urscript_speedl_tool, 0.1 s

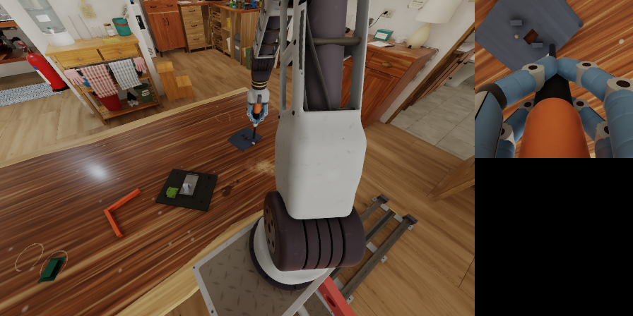R 89 454 629, 1 100 -1, 100 -1 4, 0, tips 20 -3 145, 18 8 146, -18 6 145, -18 -6 146. Base. Head -34 50. Camera 1369, 0 77 64, 100 0 0

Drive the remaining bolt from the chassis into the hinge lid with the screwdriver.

speedl(in_tool([0.001, 0.000, 0.007, 0.00, 0.00, 0.00]), a=5)
rq_move(255)
set_thumb([0.000, 0.000, 0.000])
set_index([0.000, 0.000, 0.000])
set_middle([0.000, 0.000, 0.000])
set_ring([0.000, 0.000, 0.000])
set_base([0.000, 0.000, 0.00])
set_head([0.00, 0.00])
